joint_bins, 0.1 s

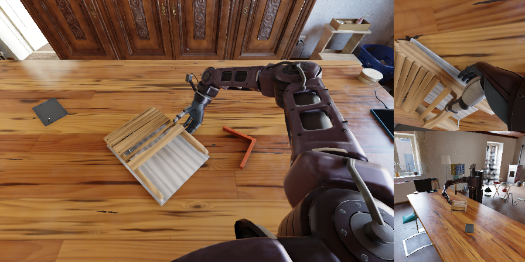R joints 83 44 -110 70 137 -65 81, 505 -132 62, -28 93 -24, 6 -23 -97, 63, tips 12 2 105, 18 78 105, 3 78 106, -10 78 102, -23 79 90. Torso joints 599. Base. Head -24 53. Camera 119 -32 551, 55 -24 -80, -41 -91 0

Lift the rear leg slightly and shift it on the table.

128 128 128 130 128 129 129 202 128 128 128 128 128 128 128 128 128 128 128 128 128 128 128 128 128 128 128 128 128
